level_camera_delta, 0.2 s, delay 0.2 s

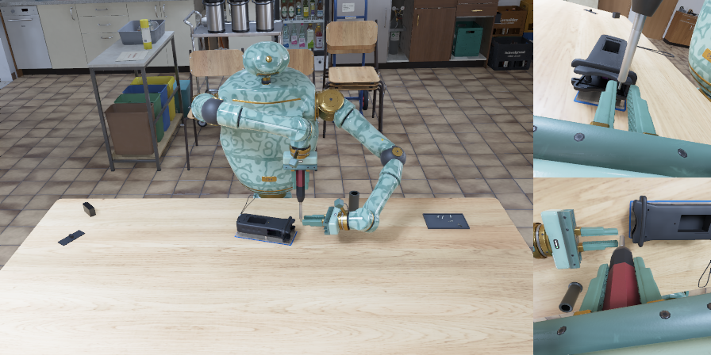R 82 864 1499, 0 100 3, -100 0 8, 30. L 102 1008 1497, -94 17 30, 31 -2 95, 15. Base. Camera 1078, -2 48 87, 100 4 0

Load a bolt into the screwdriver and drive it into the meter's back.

R462478479500500500470 L553494502540489473500 B500500500
